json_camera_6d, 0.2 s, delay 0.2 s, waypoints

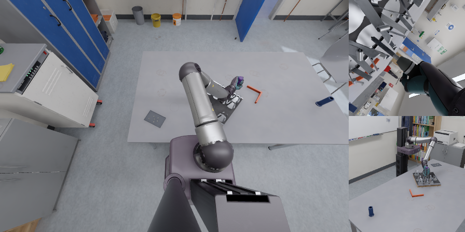R 517 -236 854, 99 -6 10, -10 -86 51, 0, tips 35 64 103, 20 37 69, 5 35 69, -9 31 64, -22 30 62. Base. Camera 849, 0 -41 -91
{"arm": {"position": [0.517, -0.236, 0.854], "rotation": [-0.055, 0.512, 0.857, -0.099, -0.857, 0.506], "gripper": 0.000, "thumb": [0.035, 0.064, 0.103], "index": [0.020, 0.037, 0.069], "middle": [0.005, 0.035, 0.069], "ring": [-0.009, 0.031, 0.064], "little": [-0.022, 0.030, 0.062]}, "base": [0.000, 0.000, 0.000]}

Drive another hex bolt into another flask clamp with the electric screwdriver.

{"arm": {"position": [0.519, -0.238, 0.855], "rotation": [-0.056, 0.512, 0.857, -0.099, -0.857, 0.505], "gripper": 0.000, "thumb": [0.034, 0.067, 0.101], "index": [0.021, 0.045, 0.057], "middle": [0.005, 0.044, 0.059], "ring": [-0.010, 0.041, 0.054], "little": [-0.021, 0.039, 0.048]}, "base": [0.000, -0.001, 0.000]}
